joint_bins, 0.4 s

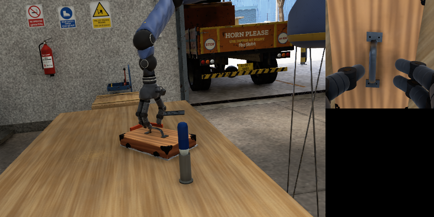R joints 86 50 -117 97 -60 -7 113, 718 -388 879, 1 0 -100, 92 40 0, 48, tips 0 -36 177, 15 34 178, -15 34 178. Torso joints 892. Base. Camera 1111 776 1222, -35 -91 -23, -92 37 -8

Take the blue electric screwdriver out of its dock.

129 120 127 119 129 133 126 107 128 121 128 128 134 128 128 134 128 128 128 128 128
